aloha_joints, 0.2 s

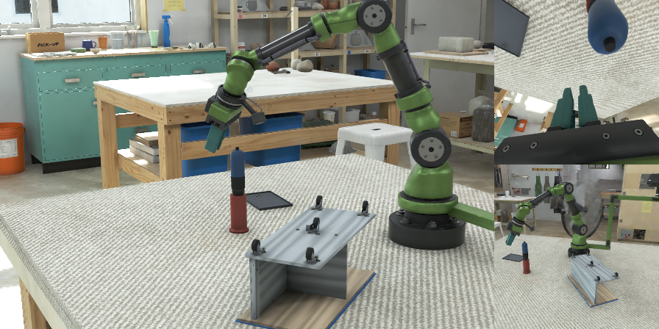R joints 39 19 1 96 -36 50 13, 360 -357 196, 14 -44 -89, 79 59 -17, 12. Camera 1087 1149 540, -46 -85 -23, -88 48 -2
[0.687, 0.338, 0.023, 1.684, -0.634, 0.878, 0.230, 0.13]

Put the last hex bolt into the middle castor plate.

[0.709, 0.385, -0.060, 1.681, -0.638, 0.856, 0.394, 0.13]
